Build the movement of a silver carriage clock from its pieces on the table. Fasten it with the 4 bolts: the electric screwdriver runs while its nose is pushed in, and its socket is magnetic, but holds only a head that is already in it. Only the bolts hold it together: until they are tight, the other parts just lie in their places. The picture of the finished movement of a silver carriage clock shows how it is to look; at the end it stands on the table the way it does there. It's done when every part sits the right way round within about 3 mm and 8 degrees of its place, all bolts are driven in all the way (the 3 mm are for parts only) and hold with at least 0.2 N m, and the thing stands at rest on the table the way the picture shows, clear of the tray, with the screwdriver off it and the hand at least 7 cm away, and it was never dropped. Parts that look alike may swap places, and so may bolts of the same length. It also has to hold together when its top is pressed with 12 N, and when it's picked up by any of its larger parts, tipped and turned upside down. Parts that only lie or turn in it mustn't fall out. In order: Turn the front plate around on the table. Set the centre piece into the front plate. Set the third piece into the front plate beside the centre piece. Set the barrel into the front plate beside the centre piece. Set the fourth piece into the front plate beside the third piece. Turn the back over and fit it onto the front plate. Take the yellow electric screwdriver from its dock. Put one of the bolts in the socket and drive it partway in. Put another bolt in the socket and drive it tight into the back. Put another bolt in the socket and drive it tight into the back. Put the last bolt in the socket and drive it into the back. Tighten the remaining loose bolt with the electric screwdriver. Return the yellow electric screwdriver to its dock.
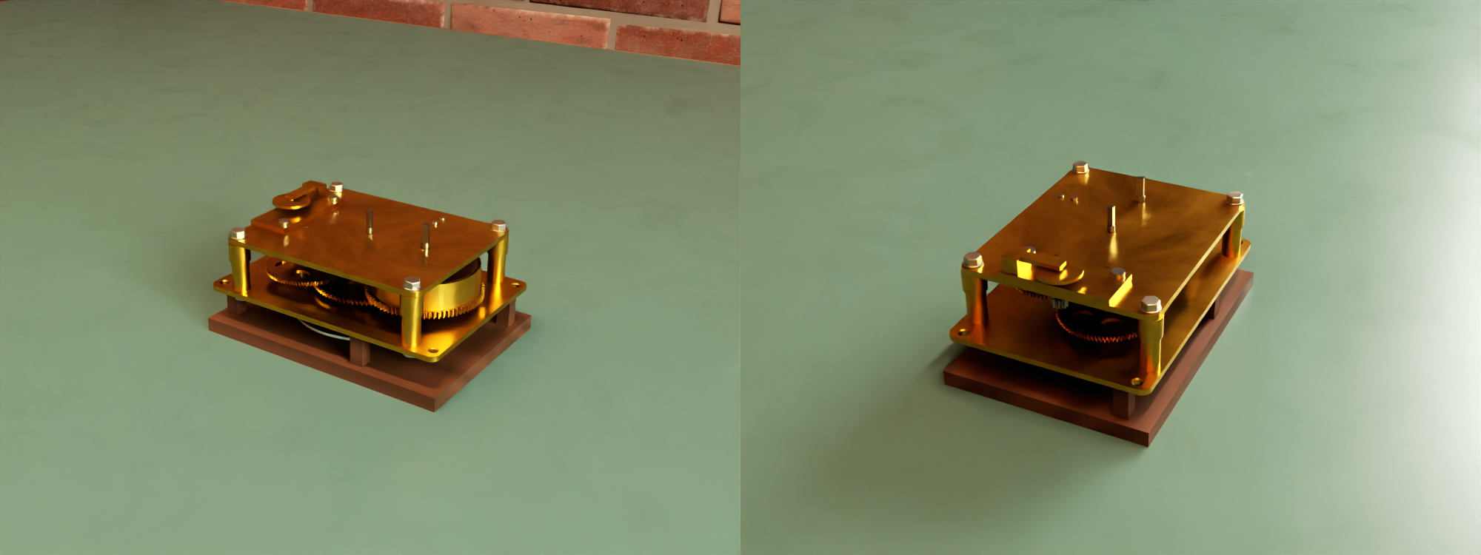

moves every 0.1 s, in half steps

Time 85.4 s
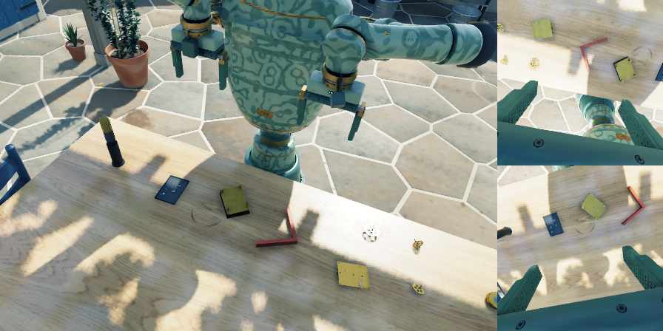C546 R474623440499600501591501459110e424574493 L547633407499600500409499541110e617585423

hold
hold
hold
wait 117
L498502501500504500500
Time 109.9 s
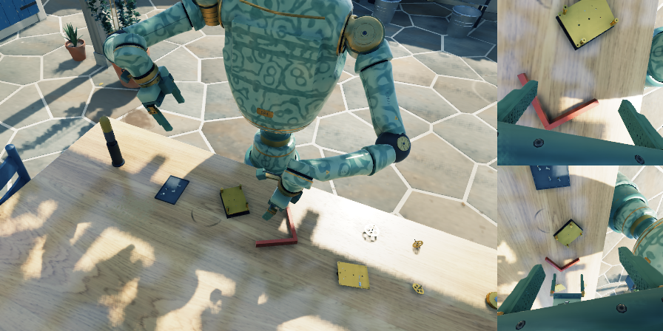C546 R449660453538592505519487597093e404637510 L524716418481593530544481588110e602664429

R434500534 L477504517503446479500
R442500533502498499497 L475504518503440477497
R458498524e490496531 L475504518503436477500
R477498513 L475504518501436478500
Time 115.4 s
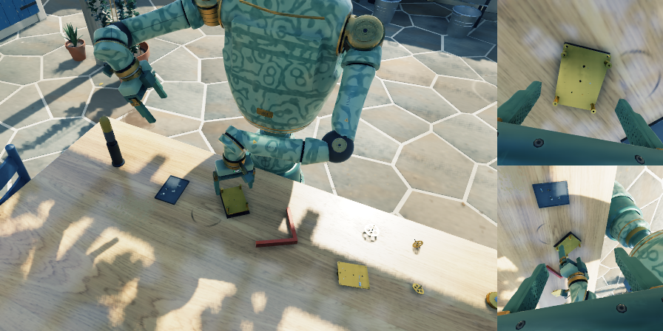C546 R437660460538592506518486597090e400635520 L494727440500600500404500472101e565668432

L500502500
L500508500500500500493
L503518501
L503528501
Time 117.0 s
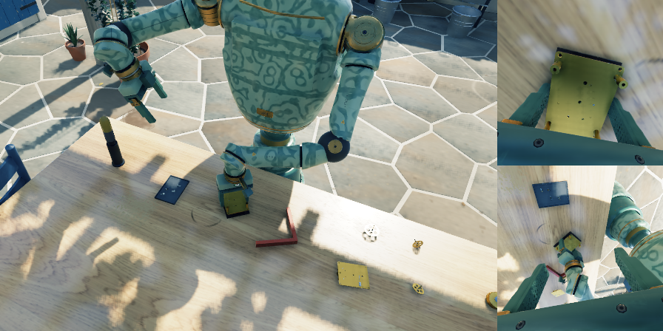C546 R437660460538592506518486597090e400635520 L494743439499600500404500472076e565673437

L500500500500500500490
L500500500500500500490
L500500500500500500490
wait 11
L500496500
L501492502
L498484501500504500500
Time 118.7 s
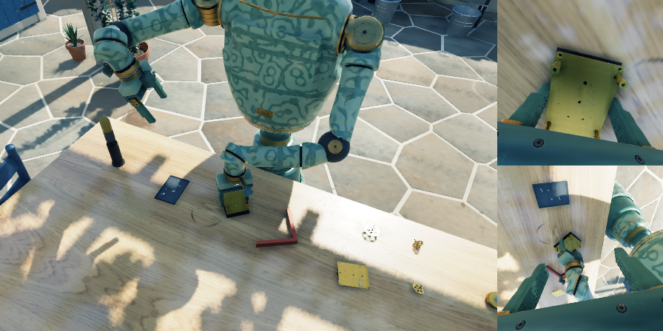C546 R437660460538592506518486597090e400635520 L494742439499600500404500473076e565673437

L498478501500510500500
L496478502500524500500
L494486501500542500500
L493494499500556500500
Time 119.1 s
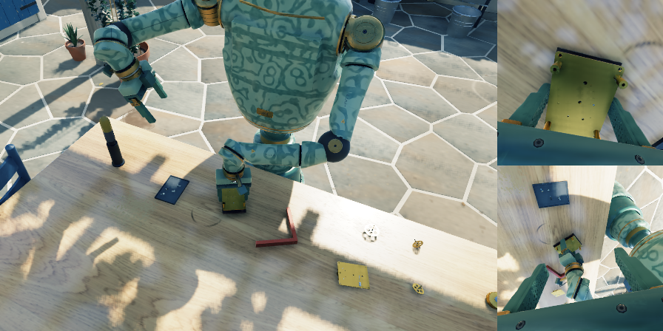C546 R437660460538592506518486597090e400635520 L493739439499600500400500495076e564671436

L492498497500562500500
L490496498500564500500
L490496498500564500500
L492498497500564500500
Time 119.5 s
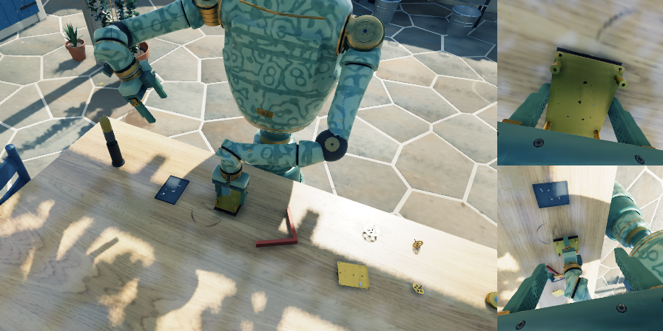C546 R437660460538592506518486597090e400635520 L491739438500600500409499542076e562669435

L491498495500566500500
L492498497500566500500
L492498497500564500500
L490496498499564503500
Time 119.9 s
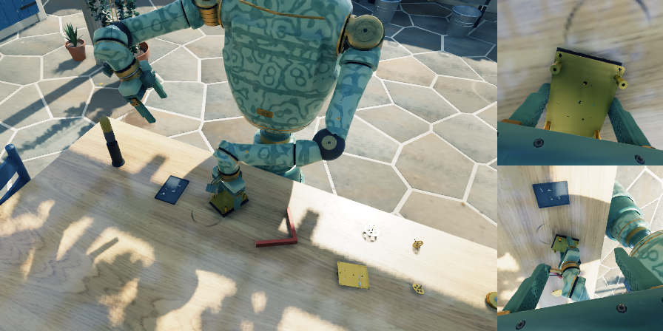C546 R437660460538592506518486597090e400635520 L489739437500600501434499575076e560668434

L490496498501566502500
L492498497500566500500
L492498497500564500500
L492498497500564500500
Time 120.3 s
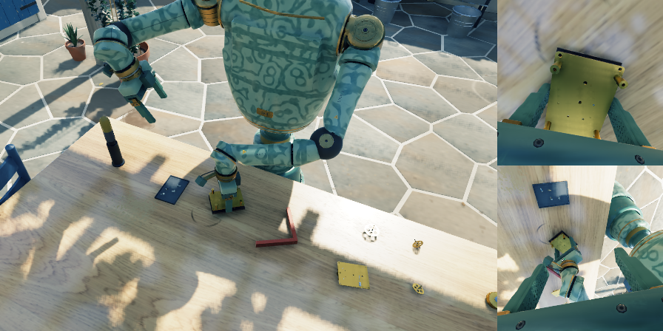C546 R437660460538592506518486597090e400635520 L487739436499600501482499598076e558666434

L492498497500564500500
L490496498498564501500
L490496498498564501500
L493502499500554500500
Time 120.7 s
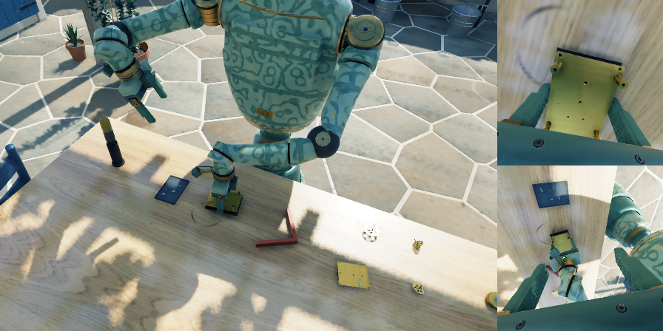C546 R437660460538592506518486597090e400635520 L484739435499600501529500596076e555665433

L497510499500536500500
L499514498500518500500
L500512500
L501510502
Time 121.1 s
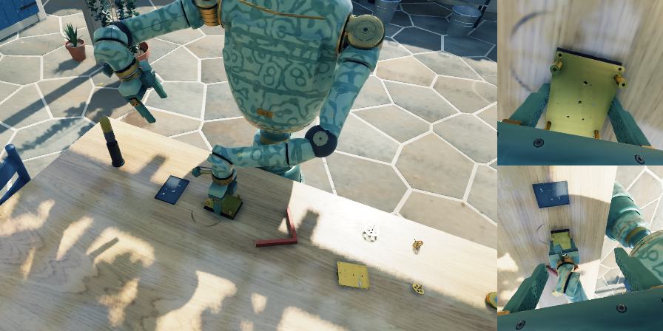C546 R437660460538592506518486597090e400635520 L484742435500600501540499591076e554666435

L499506503
hold
L500498500500502500500
hold
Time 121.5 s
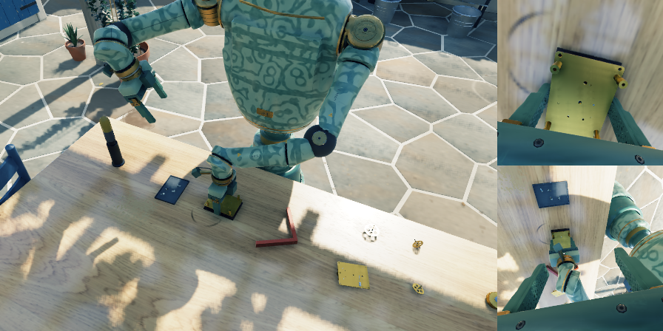C546 R437660460538592506518486597090e400635520 L484743435500600501541499591076e554666435

hold
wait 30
L500500500500500500514
L500500500500500500512
hold
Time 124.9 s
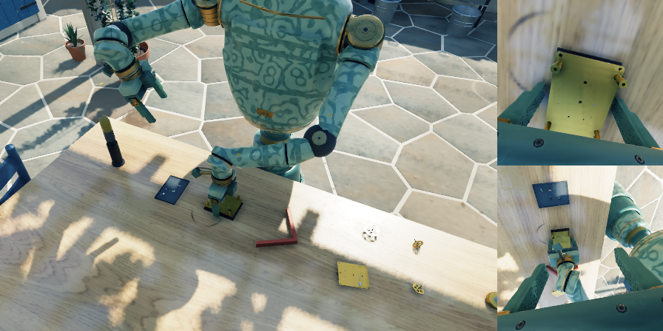C546 R437660460538592506518486597090e400635520 L484743435500600501541499591088e553666435

hold
R502502499 L501498502
R504510498 L501490502
R505522496 L502476499
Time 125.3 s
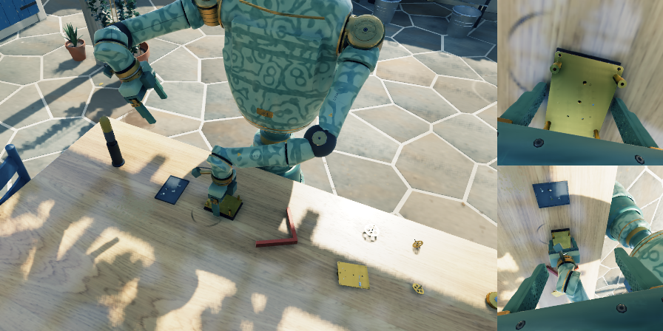C546 R438661459538592506518486597090e400636520 L484742435500600501541500591088e554666435

R507540492 L500454500
R511558486 L506440499e515474469
R515574484 L522436494
R516586482 L544448491
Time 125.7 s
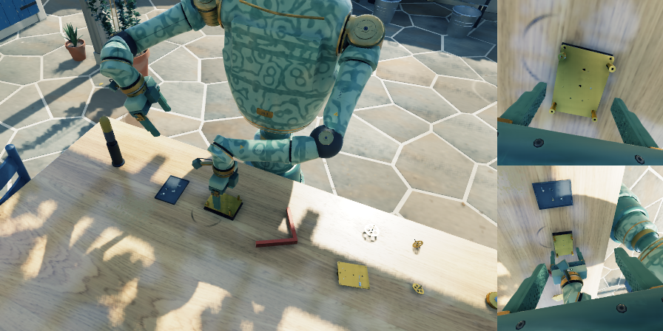C546 R440673457538592506518486597090e403644519 L486731435499600500541500591088e557661429

R516588482e533566496 L568470486
R516588482 L586488481
R516588482 L596496478
R515590480 L598498479
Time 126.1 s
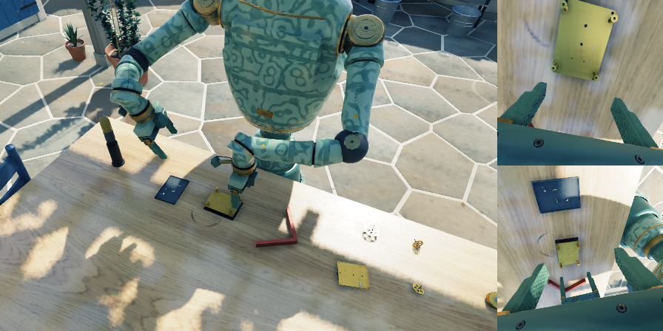C546 R442689453538592507518486597090e410657517 L499727432499600500541500591088e574659423

R513588481498502501500e548560494 L598498479
R511584482 L600498478
R513570485 L598498479
R510558489 L598498479
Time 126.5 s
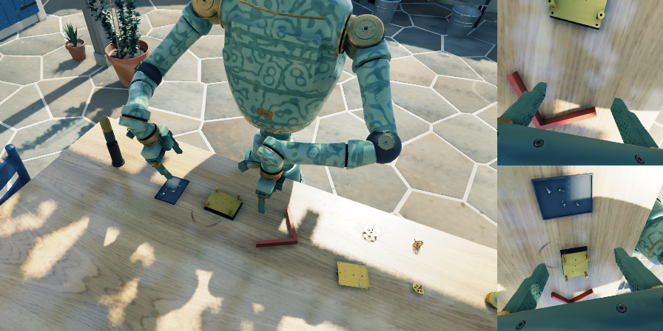C546 R446709449538592506519486597090e420668516 L523726426499600500541500591088e594656421

R507538492 L596498480
R503522497 L596496480500500500504
R502508499 L596496480
L595498481500500500497
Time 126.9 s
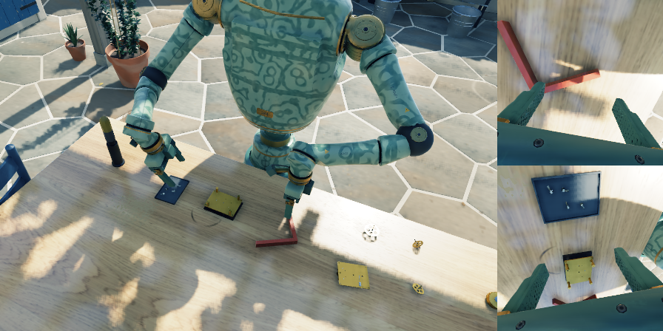C546 R446715448538592506519486597090e423671515 L540726422499600500541500591092e614651424

L595496481
L595496481
L596496478
L594496479
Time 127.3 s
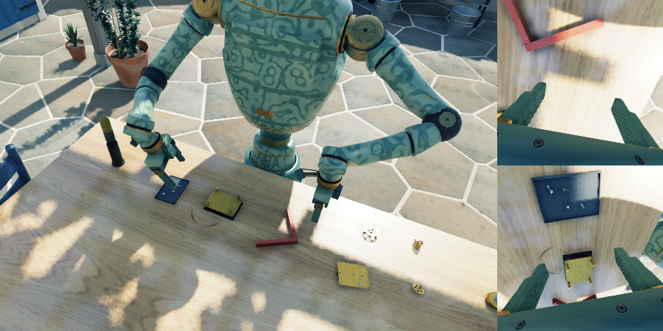C546 R447715448538592506519486597090e423671515 L563725417499600500541501591089e630643431

L596498480
L594496479
L596496478
L596498478
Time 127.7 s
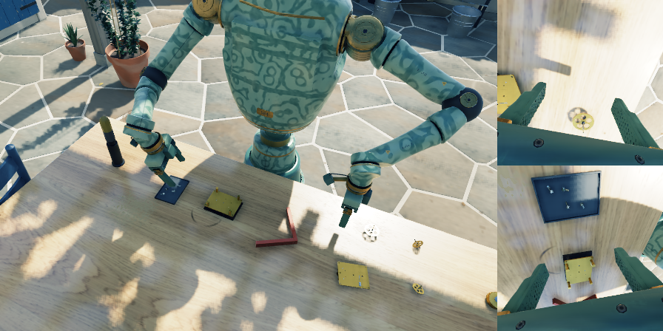C546 R447715448538592506519486597090e423671515 L583724413499600500541501591089e643634439

L590502481
L578510484
L562524487
L546532490
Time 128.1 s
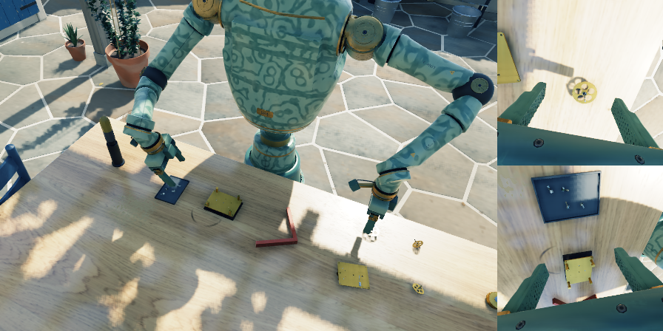C546 R447715448538592506519486597090e423671515 L600727409499600500541501591089e648628444

L530526493
L517518499
L507508501
hold
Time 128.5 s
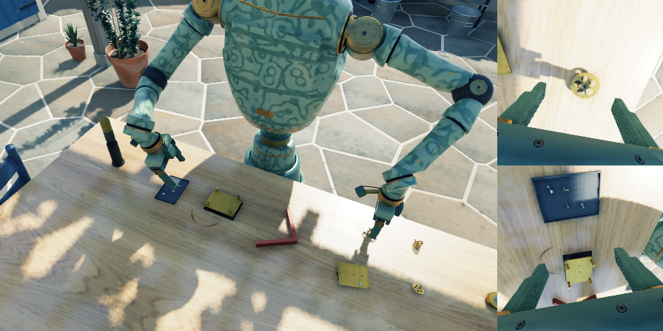C546 R447715448538592506519486597090e423671515 L604731408499600500541501591089e648629444

hold
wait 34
L500500500500500500496
L500500500500502500500
L500500500500506500486
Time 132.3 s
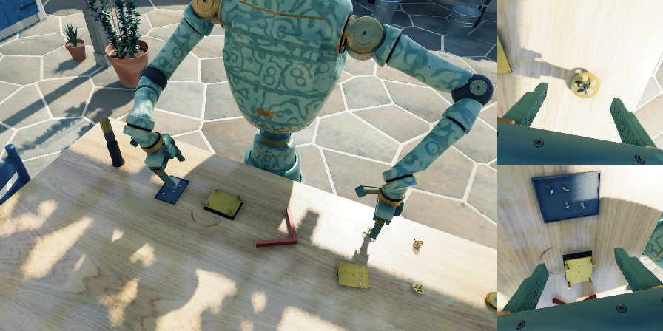C546 R447715448538592506519486597090e423671515 L604731408499600500542501591085e648629444

L501498502500514500500
L502500504501520497478
L502500505501528497500
L503500507500532500480
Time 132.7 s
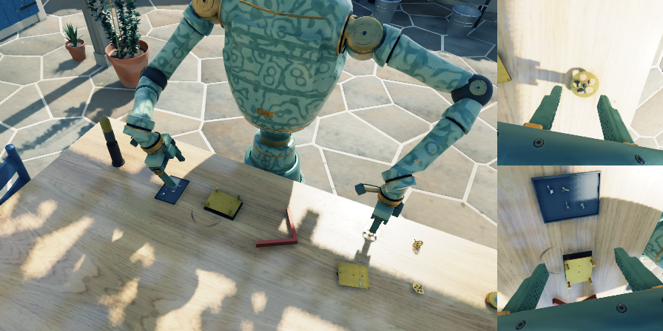C546 R447715448538592506519486597090e423671515 L605731409500600500554500584049e648629444

L503502507500532500500
L503504507500530500488
L501506506502526499500
L502510504502522499500
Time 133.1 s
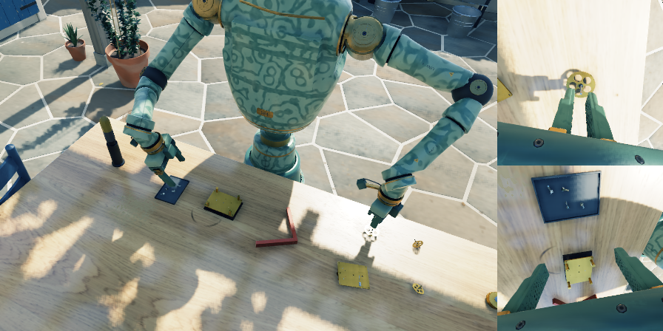C546 R447715448538592506519486597090e423671515 L605732410500600500571499570017e648629445

L501516502500514500500
L501518502
L498520501500502500500
L498520501500502500503
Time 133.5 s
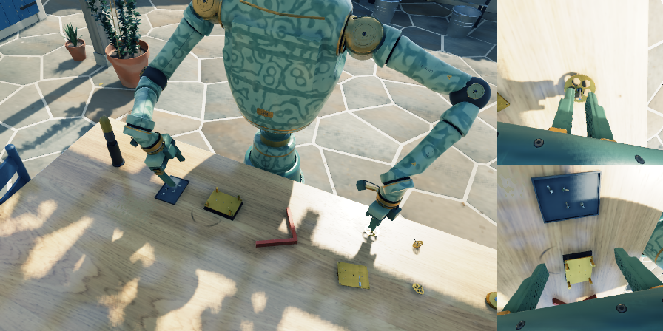C546 R447715448538592506519486597090e423671515 L605736410500600501576499565017e647631444

L501516502
L501510502500500500494
hold
hold
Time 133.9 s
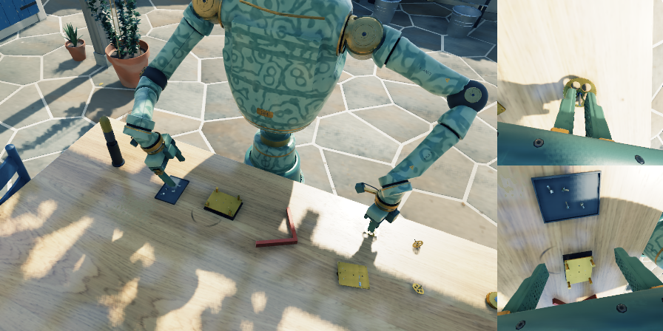C546 R447715448538592506519486597090e423671515 L605739411501600501576499565014e646633443

L500500500498500501486
hold
hold
hold
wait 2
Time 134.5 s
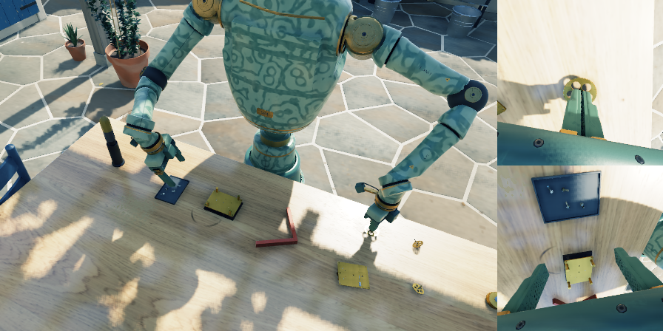C546 R447715448538592506519486597090e423671515 L605739410500600500576500565002e646633443

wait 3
L500498500
L500490500
L500476500
L499448503
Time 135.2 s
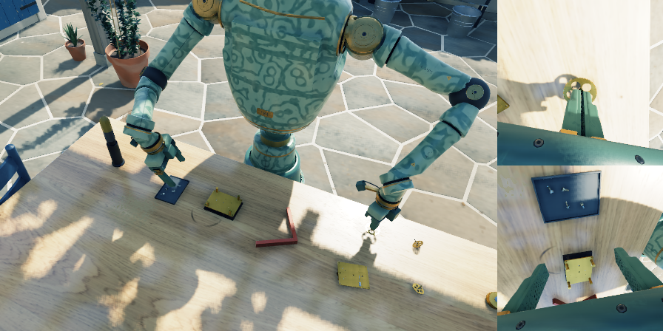C546 R447715448538592506519486597090e423671515 L605735411500600500576500565002e647631444

L495428502500498500500
L472436506502494499500
L446456512502490499500
L420476517499486498500
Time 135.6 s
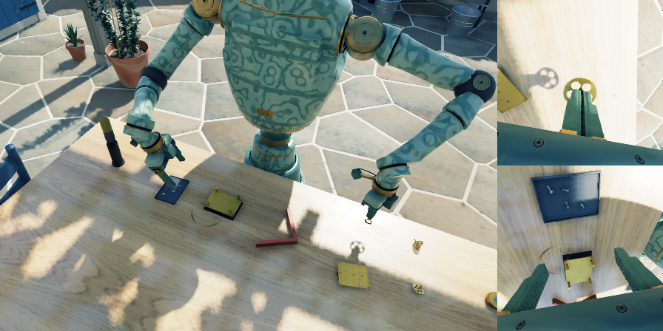C546 R447715448538592506519486597090e423671515 L597723412501600500572499569002e649626445

L407492518499484498500
L401498519500482500500e457542458
L401498519500482500500
L399498520499482498500
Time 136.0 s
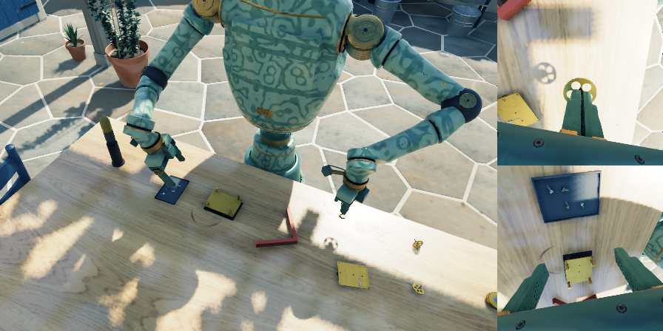C546 R447715448538592506519486597090e423670515 L577723416502600500563499578002e640635437

L400500522499482498500
L400498522498482501500
L400498522498482501500
L402498521498482501500
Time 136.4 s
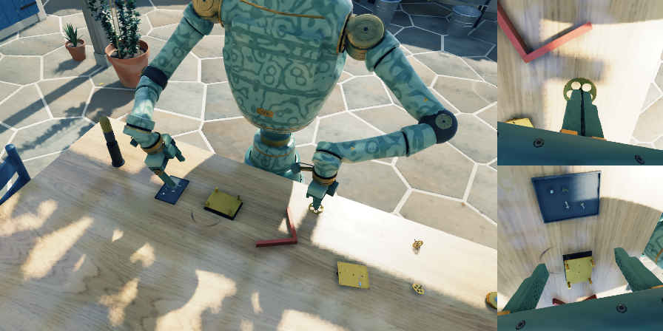C546 R447715448538592506519486597090e423670515 L555723420502600500552499585002e626645429

L400498522500482500500
L402498521499482498500
L402498521497482499500
L402498521498482501500
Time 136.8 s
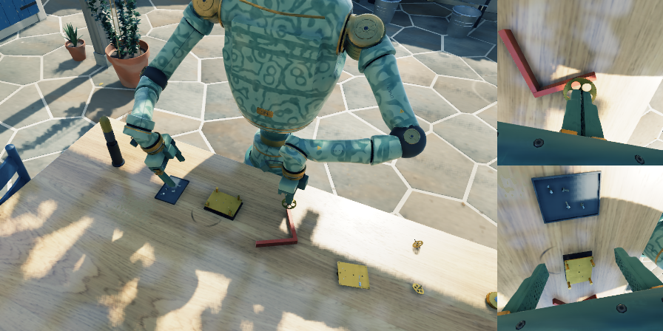C546 R447715448538592506519486597090e423670515 L535722425503600499540500592002e607653423

L399498520498482501500
L399498520498482501500
L400498522498482501500
L403498523498482501500
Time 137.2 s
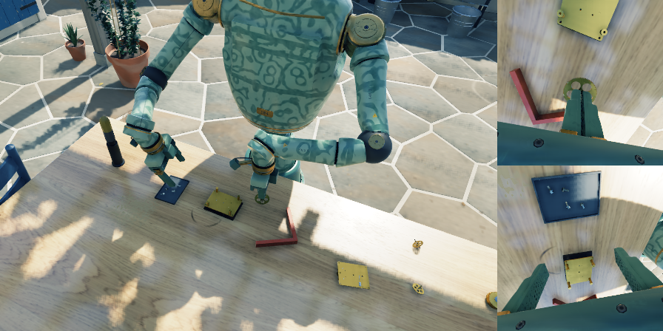C546 R446715448538592506519486597090e423670515 L516722428504600499529500596002e585656421

L404496522498484501500
L406498521498486501500
L410502519498488501500
L422506516498492501500
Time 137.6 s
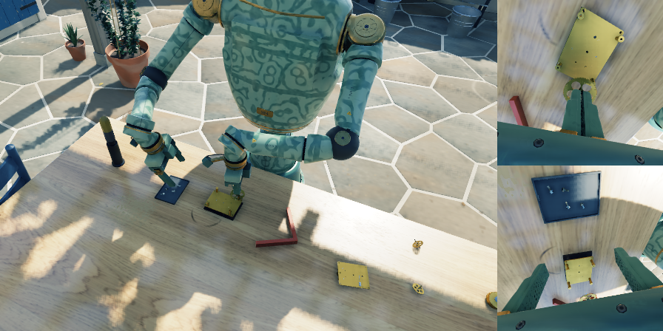C546 R446715448538592506519486597090e423670515 L496723433504600499518500598002e565657424

L434512515498496501500
L450520510
L466526507
L482528504
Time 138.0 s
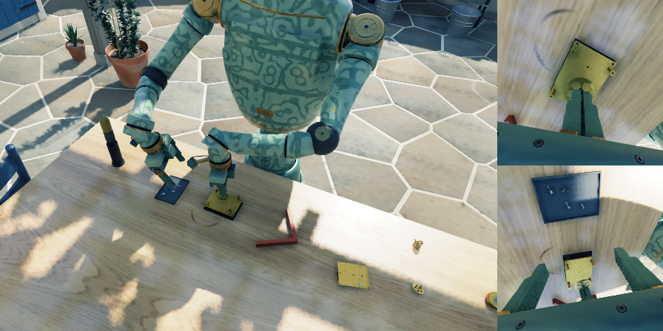C546 R446715448538592506519486597090e423670515 L484727435505600498517501599002e553659430

L494528501501500502500
L500522500
L502512499
hold
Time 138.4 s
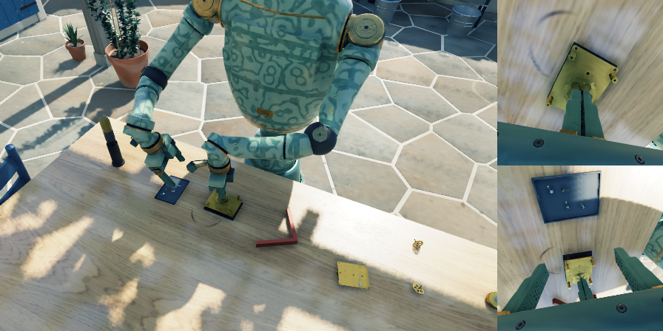C546 R447715448538592506519486597090e423670515 L483731435504600499516501599002e552661432

hold
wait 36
L501500502
L501502502
L502504499
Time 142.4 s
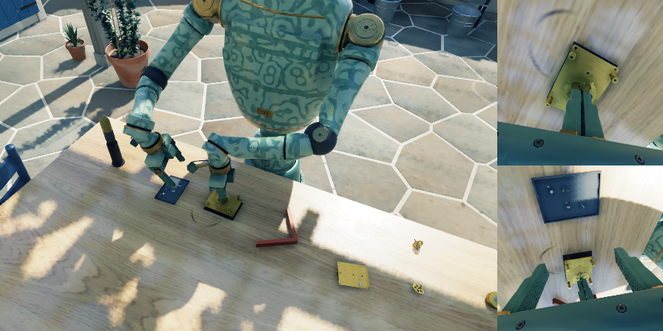C546 R447715448538592506519486597090e423670515 L484732435504600499517501599002e552661432

L502506499497498499500
hold
L501504502
L501504502
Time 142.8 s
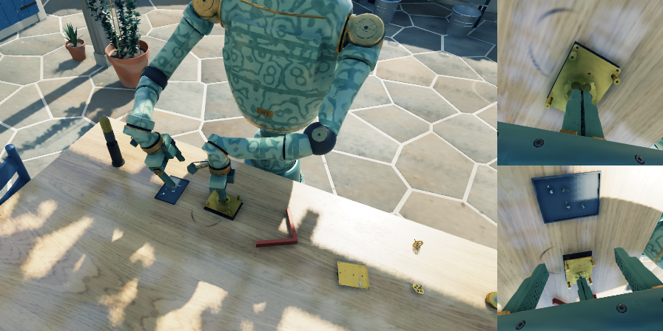C546 R446715448538592506519486597090e423670515 L484733435505600498516502599002e552661432

L501504502501500502500
hold
L502500499501500502500
L502500499501500502500
